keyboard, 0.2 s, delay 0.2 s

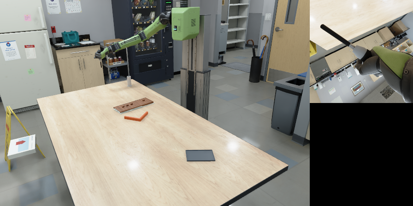R -568 412 2102, -99 -10 3, -8 49 -87, 0, tips 35 64 103, 20 38 67, 5 37 66, -10 36 60. Base. Camera 778, -2 40 92, 100 4 0

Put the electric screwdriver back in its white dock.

> d4 r2 s12 q1 j1 B 0 0 -4.4
